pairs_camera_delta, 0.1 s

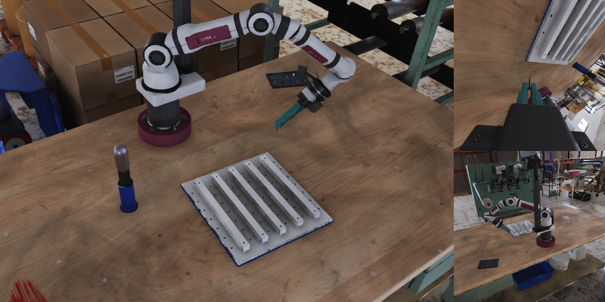R 159 -84 1450, -71 61 34, -46 -5 -88, 6. Camera 968, 3 -76 -65

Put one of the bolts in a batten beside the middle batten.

position x=-26 y=+23 z=-30 rotation rx=+7.8 ry=-1.6 rz=+4.5 grip=-6
